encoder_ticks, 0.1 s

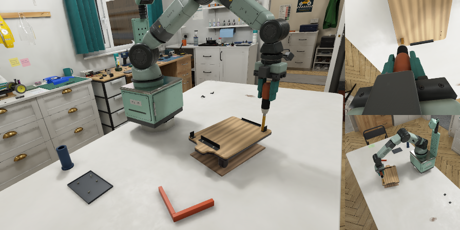R joints -21 44 -24 86 20 55 99, 545 23 236, -1 0 -100, -95 30 1, 34. Camera 717 -763 517, -57 71 -41, 80 59 -8
1812,2546,1777,3030,2276,2670,3170,34

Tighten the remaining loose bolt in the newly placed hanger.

1814,2550,1780,3039,2280,2655,3165,24
